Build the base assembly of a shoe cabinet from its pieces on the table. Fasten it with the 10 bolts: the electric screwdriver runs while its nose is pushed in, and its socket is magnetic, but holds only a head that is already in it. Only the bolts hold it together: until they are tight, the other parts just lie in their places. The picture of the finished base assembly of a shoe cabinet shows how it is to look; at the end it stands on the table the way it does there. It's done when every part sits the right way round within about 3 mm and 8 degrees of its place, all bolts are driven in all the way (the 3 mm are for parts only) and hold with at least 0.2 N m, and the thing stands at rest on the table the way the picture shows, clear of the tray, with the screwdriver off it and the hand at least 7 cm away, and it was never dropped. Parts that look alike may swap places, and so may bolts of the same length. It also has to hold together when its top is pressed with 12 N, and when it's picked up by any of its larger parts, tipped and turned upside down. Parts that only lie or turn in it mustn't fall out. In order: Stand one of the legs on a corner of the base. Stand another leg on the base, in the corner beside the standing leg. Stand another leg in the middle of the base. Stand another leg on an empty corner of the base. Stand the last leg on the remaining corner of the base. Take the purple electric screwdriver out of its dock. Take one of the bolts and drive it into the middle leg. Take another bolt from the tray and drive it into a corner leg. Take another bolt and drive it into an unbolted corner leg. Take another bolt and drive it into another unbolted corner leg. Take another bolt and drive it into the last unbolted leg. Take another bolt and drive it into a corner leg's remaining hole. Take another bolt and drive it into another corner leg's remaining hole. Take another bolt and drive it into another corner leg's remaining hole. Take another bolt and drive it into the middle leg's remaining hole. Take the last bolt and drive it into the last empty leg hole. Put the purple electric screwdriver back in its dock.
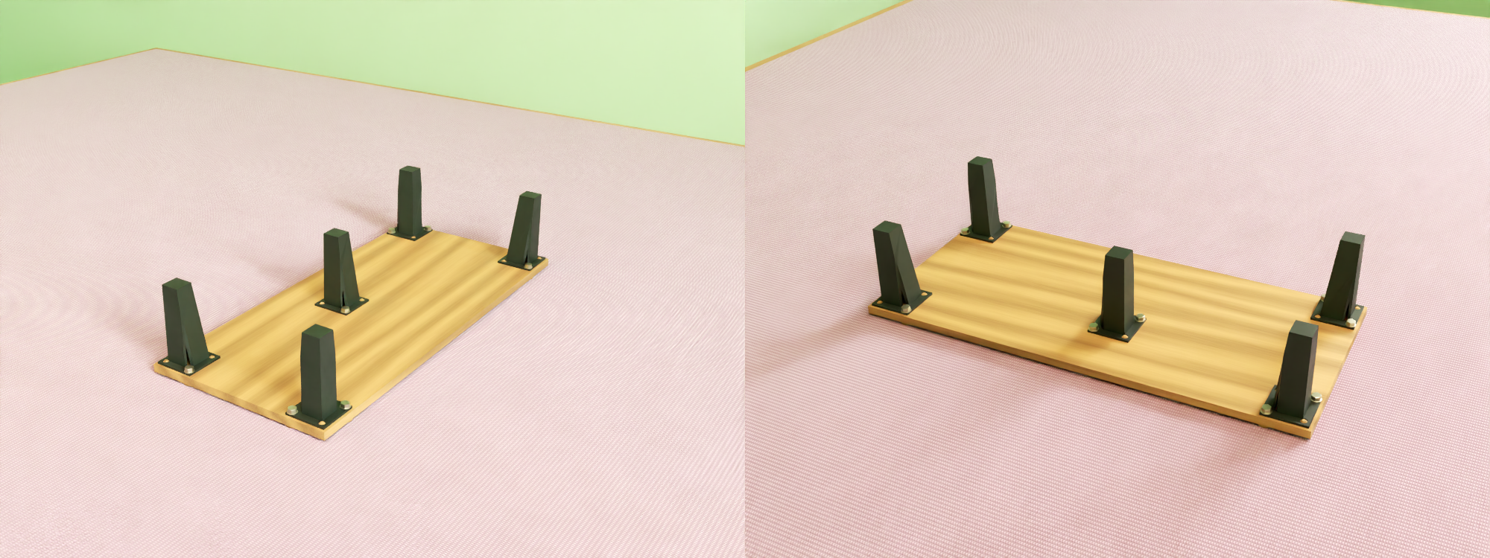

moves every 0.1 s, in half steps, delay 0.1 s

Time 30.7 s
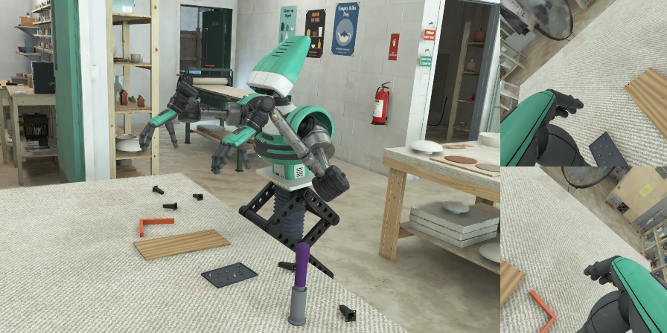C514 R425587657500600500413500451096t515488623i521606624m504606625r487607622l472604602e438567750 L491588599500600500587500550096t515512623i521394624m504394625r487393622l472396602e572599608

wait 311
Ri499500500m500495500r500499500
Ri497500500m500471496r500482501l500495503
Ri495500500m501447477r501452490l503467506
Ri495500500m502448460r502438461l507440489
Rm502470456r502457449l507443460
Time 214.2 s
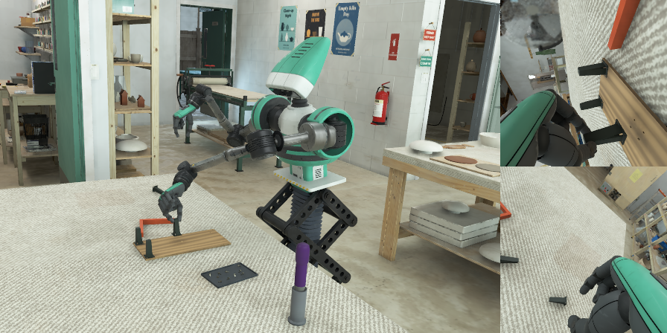C514 R429596765500600500413500451019t515523625i515571626m506543574r490540566l479539560e490606823 L443644628540558429587501549003t516467624i516444626m507455563r490457556l478458551e516578644

hold
hold
hold
hold
hold
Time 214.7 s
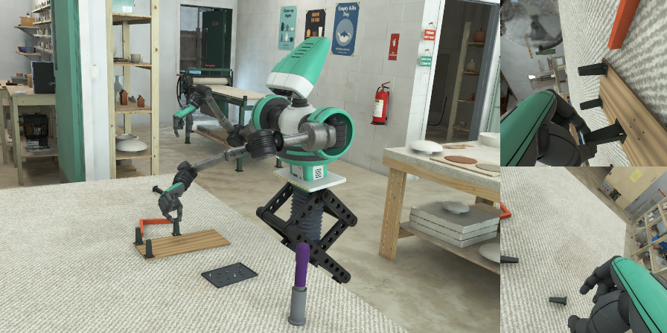C514 R429596765500600500413500451019t515523625i515571626m506543574r490540566l479539560e490606823 L443644628540558429587501549003t516468624i516444625m507455563r490457556l478458551e516578644

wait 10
Li502511496
hold
hold
hold
hold
Lt502488497
hold
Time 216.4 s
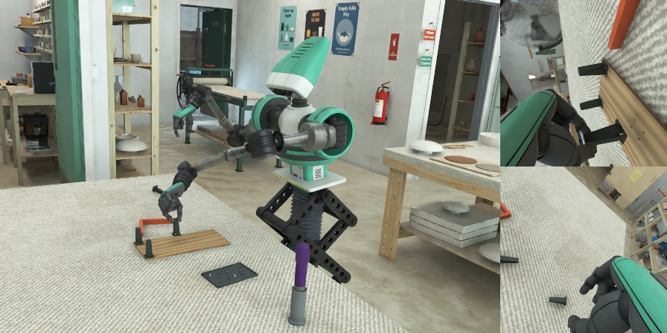C514 R429596765500600500413500451019t515523625i515571626m506543574r490540566l479539560e490606823 L443644628540558429587501549003t516468624i516444625m507455563r490457556l478458551e516578644

hold
Lt501488496
hold
hold
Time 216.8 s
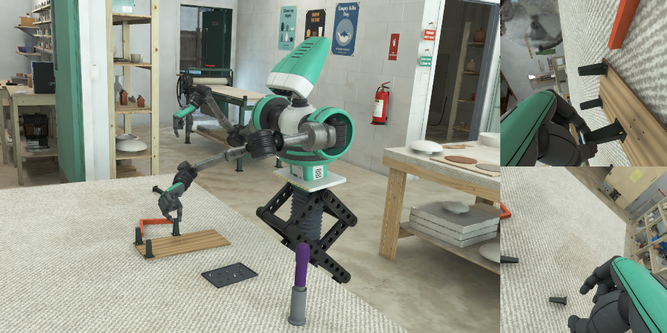C514 R429596765500600500413500451019t515523625i515571626m506543574r490540566l479539560e490606823 L443644628540558429587501549003t517468625i516444625m507455563r490457556l478458551e516578644

hold
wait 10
Lt500488497
hold
hold
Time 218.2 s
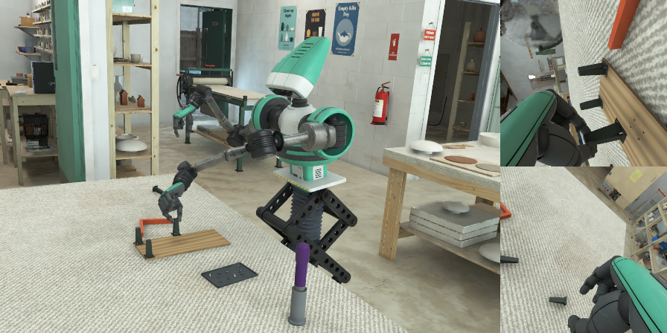C514 R429596765500600500413500451019t515523625i515571626m506543574r490540566l479539560e490606823 L443644628540558429587501549003t516468625i516444625m507455563r490457556l478458551e516578644

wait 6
Lt501487496
hold
Lt501488496
hold
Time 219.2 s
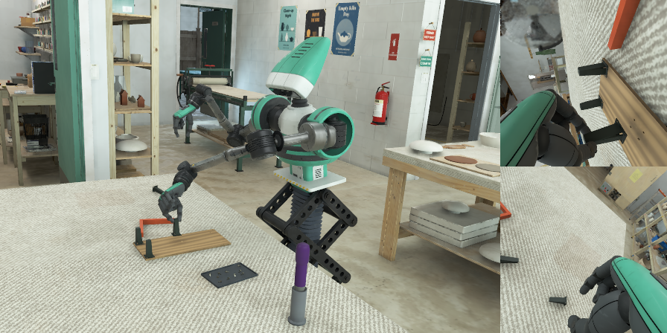C514 R429596765500600500413500451019t515523625i515571626m506543574r490540566l479539560e490606823 L443644628540558429587501549003t516467625i516444625m507455563r490457556l478458551e516578644

hold
hold
L500500500
L502506502
L502514504502498498500
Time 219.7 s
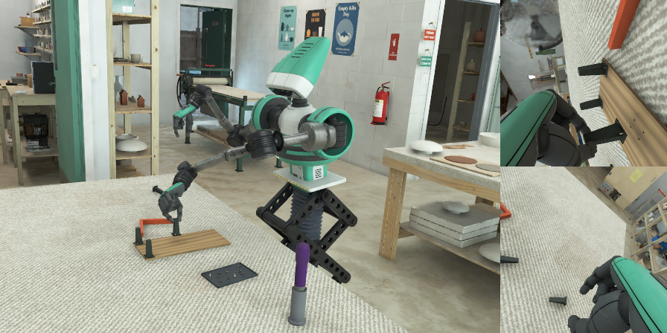C514 R429596765500600500413500451019t515523625i515571626m506543574r490540566l479539560e490606823 L443645628540558429587501549003t516467624i516444625m507455563r490457556l478458551e516578644

L502522504
L502526504502496498500
L502520502e502524506
L502512502
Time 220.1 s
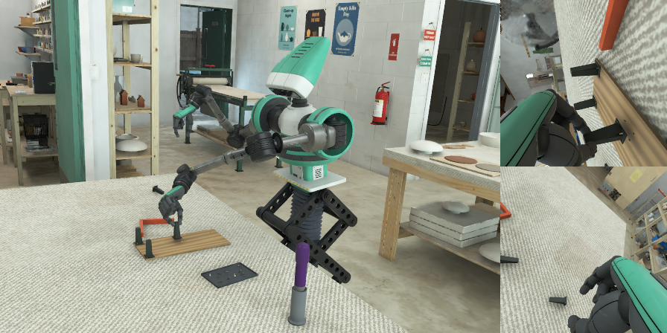C514 R429596765500600500413500451019t515523625i515571626m506543574r490540566l479539560e490606823 L443649628542558430586499551003t516467624i516444625m507455563r490457556l478458551e515581646

L502508500
hold
L500502500
L500500498
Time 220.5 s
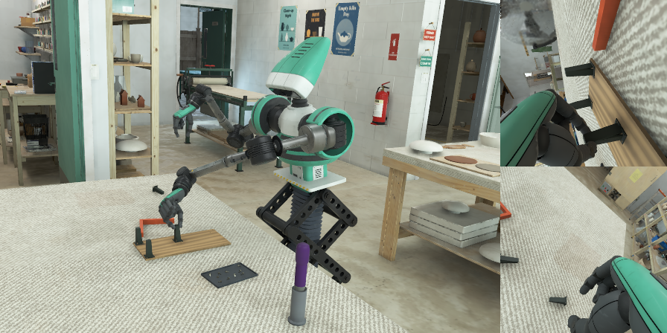C514 R429596765500600500413500451019t515523625i515571626m506543574r490540566l479539560e490606823 L444651629543558431586499551003t516467624i516444625m507455563r490457556l478458551e515584646

hold
L500500500
L498500502e502508500
L498500504
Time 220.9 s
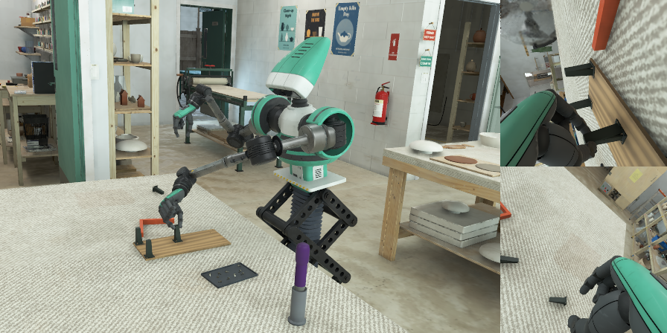C514 R429596765500600500413500451019t515523625i515571626m506543574r490540566l479539560e490606823 L444651628543558431586499551003t516467624i516444625m507455563r490457556l478458551e515584646

L502500504e504512498
L502500502
L504502500t502488496
hold
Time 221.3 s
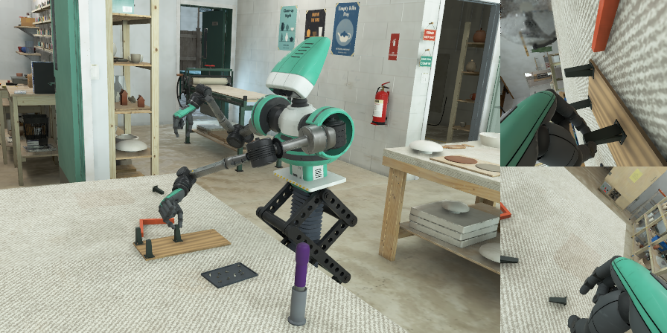C514 R429596765500600500413500451019t515523625i515571626m506543574r490540566l479539560e490606823 L444651629543558431586499551003t516467624i516444625m507455563r490457556l478458551e516586646

L502500498
hold
hold
L500500500
